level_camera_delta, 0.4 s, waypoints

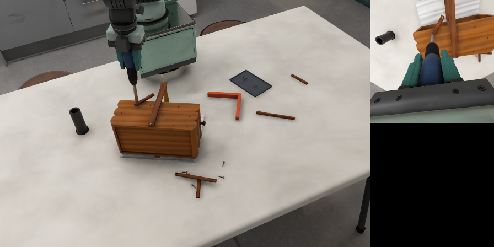R -208 600 863, -6 100 5, 98 7 -18, 34. Camera 920, -5 70 71, 100 8 0

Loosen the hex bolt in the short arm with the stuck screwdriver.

R498501501501500503466
